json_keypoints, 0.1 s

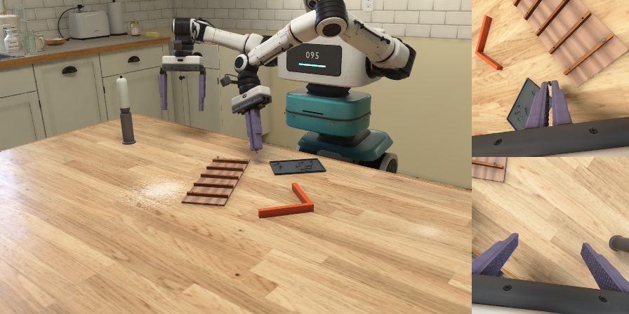R 424 -328 889, 21 11 -97, 46 -89 0, 117. L 437 -8 819, 36 41 -84, -3 -89 -45, 6. Base. Camera 1455 799 1275, -71 -62 -35, -65 76 -3
{"right": {"points": [398.8, -340.7, 1005.5, 392.5, -266.7, 888.8, 455.4, -388.9, 888.9]}, "left": {"points": [393.4, -56.7, 919.2, 436.6, -19.3, 812.9, 437.4, 4.2, 824.8]}, "base": [0.0, 0.0, 0.000]}

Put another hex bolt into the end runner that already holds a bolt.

{"right": {"points": [398.9, -340.4, 1005.3, 392.6, -266.4, 888.6, 455.6, -388.6, 888.7]}, "left": {"points": [392.3, -63.8, 918.0, 447.9, -33.8, 815.3, 443.0, -10.1, 822.7]}, "base": [-0.3, 0.0, 0.000]}
